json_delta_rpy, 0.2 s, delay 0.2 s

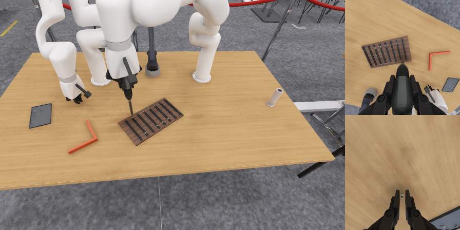R 269 -418 799, -4 -6 -100, 87 -50 -1, 11. L 472 -108 1073, -1 1 -100, 38 -93 -1, 30. Camera 1005 -18 1514, -63 11 -77, 11 99 6

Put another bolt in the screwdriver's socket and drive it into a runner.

{"right": {"position": {"x": -0.4, "y": -0.8, "z": -2.8}}, "left": {"grip": 0.00}}
